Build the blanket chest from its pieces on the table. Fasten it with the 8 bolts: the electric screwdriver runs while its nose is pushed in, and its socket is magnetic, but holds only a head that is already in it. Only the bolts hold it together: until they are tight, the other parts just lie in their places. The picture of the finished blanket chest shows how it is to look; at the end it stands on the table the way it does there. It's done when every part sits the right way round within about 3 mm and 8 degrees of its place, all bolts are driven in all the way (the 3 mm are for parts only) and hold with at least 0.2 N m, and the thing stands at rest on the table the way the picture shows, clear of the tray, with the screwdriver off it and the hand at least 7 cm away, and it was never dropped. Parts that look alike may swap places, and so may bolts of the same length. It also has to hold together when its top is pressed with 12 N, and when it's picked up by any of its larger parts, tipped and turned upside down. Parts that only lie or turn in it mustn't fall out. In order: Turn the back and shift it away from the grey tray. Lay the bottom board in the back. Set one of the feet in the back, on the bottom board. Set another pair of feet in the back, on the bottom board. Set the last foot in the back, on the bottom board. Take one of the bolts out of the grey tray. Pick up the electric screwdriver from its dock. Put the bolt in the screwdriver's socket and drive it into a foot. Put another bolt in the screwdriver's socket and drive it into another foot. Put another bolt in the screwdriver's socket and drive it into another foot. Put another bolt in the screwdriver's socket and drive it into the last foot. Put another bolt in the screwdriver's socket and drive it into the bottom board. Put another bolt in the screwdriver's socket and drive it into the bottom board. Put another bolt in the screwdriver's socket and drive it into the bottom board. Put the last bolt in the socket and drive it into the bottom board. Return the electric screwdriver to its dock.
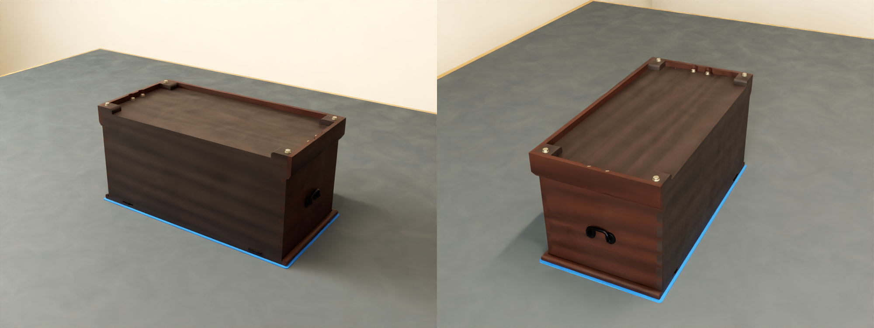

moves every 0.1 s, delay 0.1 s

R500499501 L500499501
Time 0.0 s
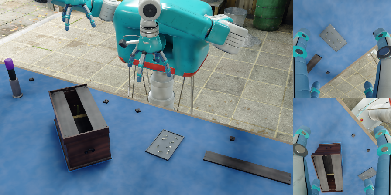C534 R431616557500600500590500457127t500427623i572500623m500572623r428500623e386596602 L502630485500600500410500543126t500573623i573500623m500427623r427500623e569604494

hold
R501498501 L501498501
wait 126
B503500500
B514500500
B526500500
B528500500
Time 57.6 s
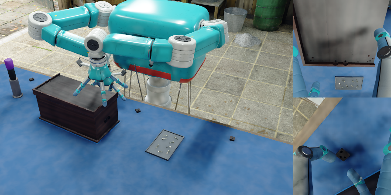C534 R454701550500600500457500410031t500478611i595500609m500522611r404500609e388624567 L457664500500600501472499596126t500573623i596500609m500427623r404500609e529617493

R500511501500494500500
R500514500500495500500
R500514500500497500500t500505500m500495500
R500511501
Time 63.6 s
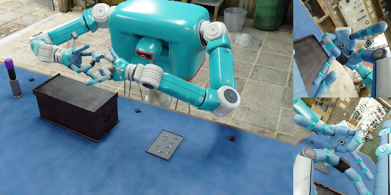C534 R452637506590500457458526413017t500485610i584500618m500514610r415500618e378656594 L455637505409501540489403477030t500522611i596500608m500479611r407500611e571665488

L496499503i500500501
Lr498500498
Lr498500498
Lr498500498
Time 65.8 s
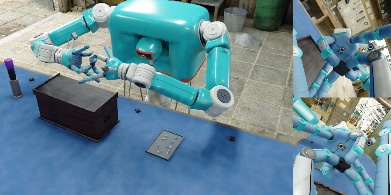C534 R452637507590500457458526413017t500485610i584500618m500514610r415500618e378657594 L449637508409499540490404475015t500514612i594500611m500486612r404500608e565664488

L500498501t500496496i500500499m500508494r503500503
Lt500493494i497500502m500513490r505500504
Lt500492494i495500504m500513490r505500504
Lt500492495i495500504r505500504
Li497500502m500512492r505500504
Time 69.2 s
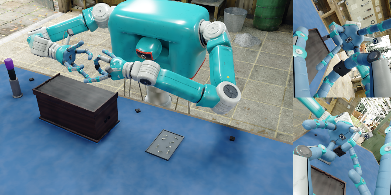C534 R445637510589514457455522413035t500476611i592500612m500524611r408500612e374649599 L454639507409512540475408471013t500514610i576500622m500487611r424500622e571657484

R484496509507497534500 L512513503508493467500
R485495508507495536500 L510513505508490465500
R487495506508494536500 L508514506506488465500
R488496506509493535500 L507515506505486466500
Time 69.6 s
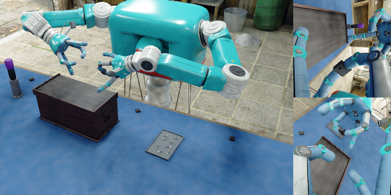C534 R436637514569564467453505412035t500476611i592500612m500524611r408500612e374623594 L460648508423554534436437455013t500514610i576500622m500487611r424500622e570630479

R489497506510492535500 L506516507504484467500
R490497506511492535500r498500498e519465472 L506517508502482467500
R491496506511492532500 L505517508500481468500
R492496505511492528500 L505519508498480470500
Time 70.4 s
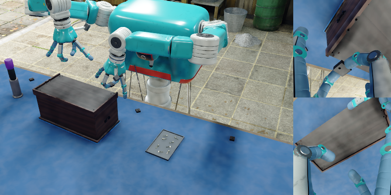C534 R427637518503600498472499404035t500476611i592500612m500524611r410500614e386604577 L466665512481598508442495419013t500514610i576500622m500487611r424500622e545610487

R501499501e501495502 L502512503498495493500
L501507501499497497500
L500502501
hold
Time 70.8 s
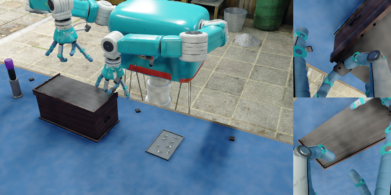C534 R426637518500600500473500404035t500476611i592500612m500524611r410500614e387601576 L466671513493600503450499413013t500514610i576500622m500487611r424500622e539610489

hold
hold
hold
hold
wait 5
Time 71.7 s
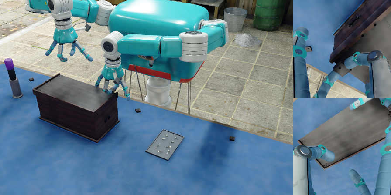C534 R426637518500600500473500404035t500476611i592500612m500524611r410500614e387601576 L466671513492600503450499413013t500514610i576500622m500487610r424500622e539610489

Lm500513491
L500500500
L501501500
L501501501500500499500
L501501500
L501502500500499500500
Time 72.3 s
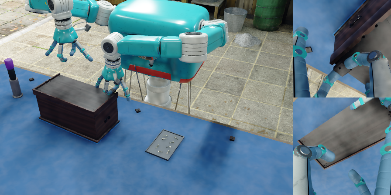C534 R427637518500600500473500404035t500476611i592500612m500524611r410500614e387601576 L467672513493600503450500413013t500514610i576500622m500487610r424500622e539611489

L502502500
L502501500500500500500
L502501500
hold
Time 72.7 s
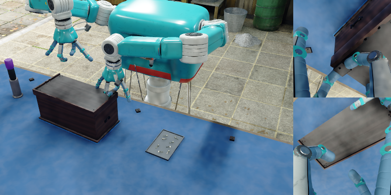C534 R427637518500600500473500404035t500476611i592500612m500524611r410500614e387601576 L467673513493600504451500413013t500514610i576500622m500487610r423500621e539611489

L501501500
hold
L501501501
hold
hold
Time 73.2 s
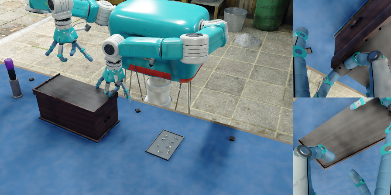C534 R427637518500600500473500404035t500476611i592500612m500524611r410500614e387601576 L467674513492600504451500413013t500514610i576500622m500487610r421500620e540612488

hold
hold
hold
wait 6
Lt500495497m500509494r502500501
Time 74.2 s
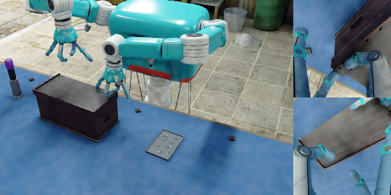C534 R427637518500600500473500404035t500476611i592500612m500524611r410500614e387601576 L467674513492600504451500413013t500514610i576500622m500487610r421500620e540612488

Lt500498499m500503498r501500500
L501499501t500501500m500499500r501500500
Lt500502500m500498500r501500500
L500499501t500503500m500497500r501500501
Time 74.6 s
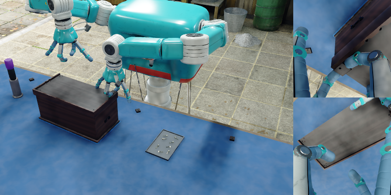C534 R427637518500600500473500404035t500476611i592500612m500524611r410500614e387601576 L467674513492600504451500413016t500515611i576500622m500486611r421500620e540612488

Lt500505500i501500499m500495500
Lt500506500i511500494m500493500r491500495
Lt500504500i515500491r490500494
Li516500490r485500489
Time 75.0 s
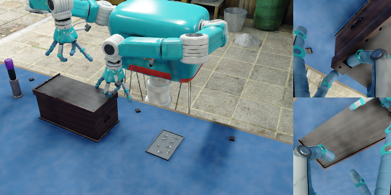C534 R427637518500600500473500404035t500476611i592500612m500524611r410500614e387601576 L467674513493600504451500413026t500520611i580500620m500481611r417500618e540612489

Li511500492
Li508500494
Lt500500501
Lr499500499
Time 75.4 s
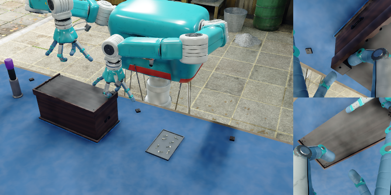C534 R427637518500600500473500404035t500476611i592500612m500524611r410500614e387601576 L467674513493600504451500413030t500521611i594500610m500478611r405500609e539612489

Li501500499
hold
Lt500501500
Li501500499r500500501
Li502500498
Lr499500500
hold
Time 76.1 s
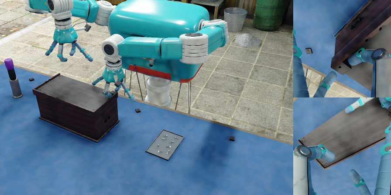C534 R427637518500600500473500404035t500476611i592500612m500524611r410500614e387601576 L467674513493600504451500413030t500522611i595500610m500478611r404500609e539612489

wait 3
L501498500
L501496500
L503492500500501500500
L507488500500502500500
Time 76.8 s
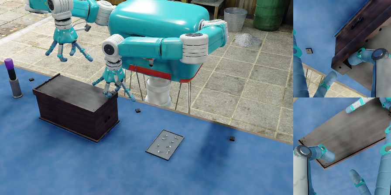C534 R426637518500600500473500404035t500476611i592500612m500524611r410500614e387601576 L468673512493600504450500413031t500522611i595500610m500478611r404500609e540611489

L515487498499505500500
L525488495499508500500
R503499501500498500500 L535491492499511500500
R506499502500494500500 L543495491499514500500
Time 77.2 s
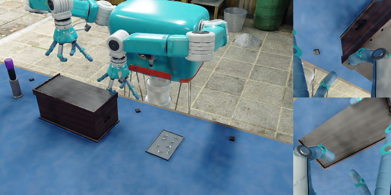C534 R427637518500600500473500404035t500476611i592500612m500524611r410500614e387601576 L476668511493600503443499418031t500522611i595500610m500478611r404500609e550608485

R513501504500488500500t500501500m500499500r494500495 L548499491499516499500
R520505505500481500500t500504498i503500497m500494497r495500496 L550502491499516499500e547499493
R528510506500474500500t500507496i501500500m500489494r498500498 L550505490499516499500
R534514508500468500500t500509495i497500502m500487493r503500502 L550507490499517499500
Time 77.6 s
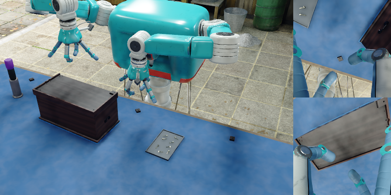C534 R432638519500600500490500400033t500477611i592500612m500523611r408500612e388602575 L494669507494600503427498432031t500522611i595500610m500478611r404500609e565608482

R538518509500464500500t500506497i496500503m500491496r506500505 L550507490499517499500
R539521509500463500500t500496504i505500496m500506505r496500496 L549507490499516499500
R539523509500462500500t500494504 L549508490499516499500
R539524509500462500500t500494504e516513480 L550510489499517499500
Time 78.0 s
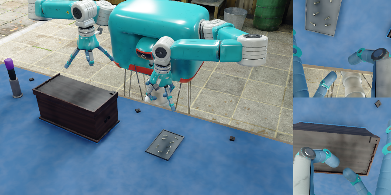C534 R447647523500600500542500409015t500484607i590500614m500512606r410500614e392607567 L516672502496600502412497452031t500522611i595500610m500478611r404500609e588610483

R539526509500463500500m500505502 L550510489499517499500e551501520
R539528509500463500500 L550510489499516499500
R538529508499463500500r499500500 L549510489499516499500
R537533509500464499500 L549512490499516499500
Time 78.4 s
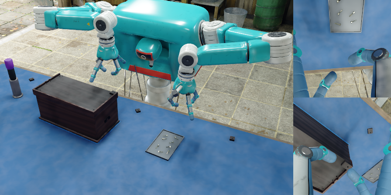C534 R465659526499600500585501447030t500478611i595500609m500521611r404500608e400613557 L538677497497600502403497476031t500522611i595500610m500478611r404500609e611612491

R536535508500466499500 L549513490499516499500
R533537508500467500500 L548514490499517499500
R530538508500470500500 L548515490499516499500
R526540506500475500500 L547517490499516499500
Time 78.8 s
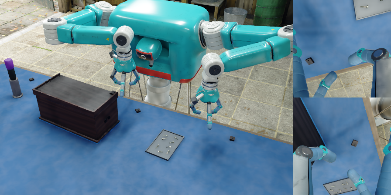C534 R482677530500600500600500503031t500478611i596500609m500522611r404500608e414626547 L562685491498600501400498504031t500522611i595500610m500478611r404500609e632611510

R521540505499480500500 L544518491499515499500
R515536504499485500500 L539519492499513499500
R509529503500491500500 L533519494500511499500
R505521502500495500500 L524518496500508499500
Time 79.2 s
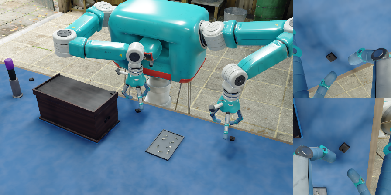C534 R490695531499600500595500531031t500478611i596500609m500522611r404500609e420636545 L580694487499600500403499524031t500522611i595500610m500478611r404500609e638609520

R503513501 L515515498500505500500
R501506500 L507509500
R500501500 L503504500499501500500
hold
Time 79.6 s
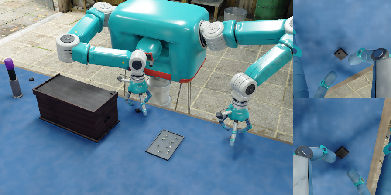C534 R491700532500600500594501533031t500478611i596500609m500522611r404500609e421639545 L586700486499600501405499530031t500522611i595500610m500478611r404500609e639610520

L500499501
hold
hold
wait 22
R500499501 L500499500
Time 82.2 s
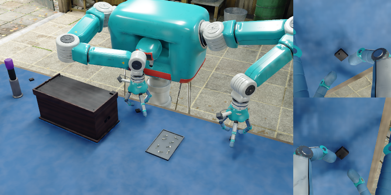C534 R491700532500600500594500533031t500478611i596500609m500522611r404500609e421639545 L586700486500600500405500531031t500522611i595500610m500478611r404500609e639610520

R500504501500499499500 L500504500500501500500
R500510501 L500510500501502500500
R500514501 L500513500
R500514501500499500500t500504500m500497500 L500514500500501500500t500497500m500503500
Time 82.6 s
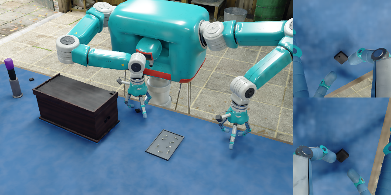C534 R491704532500600500594500534031t500478611i596500609m500522611r404500609e420640545 L586704486500600501405499533031t500522611i595500610m500478611r404500609e638611519

R500511501t500505500m500495500 L501512500t500495500m500505500
R500508501t500505500m500495500 L500508500
R500504501t500504500m500495500 L500503500t500496500m500505500
R500500500t500504500m500495500 L500500501t500496500m500505500
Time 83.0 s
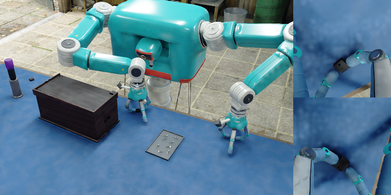C534 R491709532501600500594499535022t500483611i596500609m500518611r404500609e421644546 L586709486500600501406499533022t500518611i595500610m500482611r404500609e637613516

Rt500504500m500495500 L500499501m500505500
Rt500504500m500495500 Lt500496500m500505500
Rt500501499m500497498 Lt500499500m500501500
Rt500504496i499500501m500492494r502500502 Lt500498498i501500499m500505497r501500500
Rt500507493i496500503m500487490r505500504 Lt500495495i498500502m500510492r503500502
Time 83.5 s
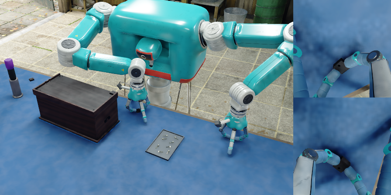C534 R491709532501600500594499535016t500486612i596500609m500514612r404500609e421644546 L586709486500600501406500533015t500514612i595500610m500486612r404500609e637614516

Rt500509493i493500505m500487490r506500505 Lt500492493i495500504m500514489r505500505
Ri494500505m500487491r506500505 Lt500492495i494500505m500513491r506500504
R500497501i495500504r505500504 L500497500i494500505r505500503
R500492501i494500504r505500504 L500492500i495500504r505500504
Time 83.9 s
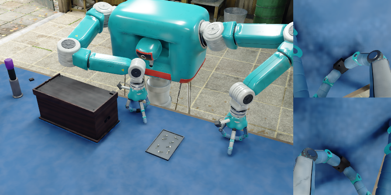C534 R491709532501600500594499535014t500486611i590500614m500513611r409500613e421644546 L586709486500600501406499533014t500514610i590500614m500487610r411500615e637614516

R500488500r505500503 L500488500i496500503r506500504
R500488501i495500503 L500488501t500492494i497500502
R501490501t500508495i495500503r502500502 L500490501
R501493500i494500503r505500503 L500493501r503500502
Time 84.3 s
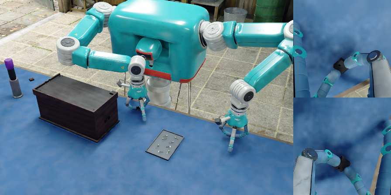C534 R491706532501600500594499535014t500487610i584500618m500513611r415500617e420642545 L585706486500600500406500533014t500514611i586500617m500487611r417500618e638612517

Rm500486490r506500503 Li499500501r503500502
Rr504500502 Li498500501
Ri496500502r503500501 Lr501500500
Rr503500502 Li499500500r499500499
